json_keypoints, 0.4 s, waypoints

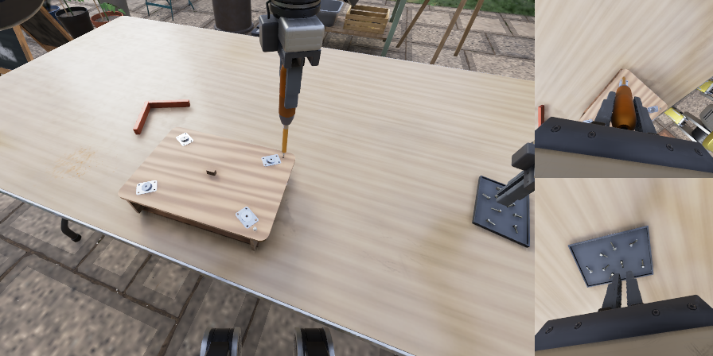R 382 -478 51, 0 0 -100, -84 55 0, 10. L 476 -35 221, 0 0 -100, -99 -17 0, 30. Base. Head 0 52. Camera 115 0 452, 62 0 -79, 0 -100 0
{"right": {"points": [382.5, -478.0, 170.9, 394.8, -486.2, 50.9, 369.9, -469.9, 50.9]}, "left": {"points": [476.1, -35.2, 340.6, 451.5, -39.7, 220.6, 501.2, -31.0, 220.7]}, "base": [0.0, 0.0, 0.000], "head": [0.000, 0.908]}

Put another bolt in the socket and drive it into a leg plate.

{"right": {"points": [382.1, -478.4, 159.2, 394.9, -486.7, 39.2, 369.9, -470.3, 39.2]}, "left": {"points": [476.1, -35.1, 341.0, 466.3, -37.0, 221.0, 486.4, -33.4, 221.0]}, "head": [-0.002, 0.907]}
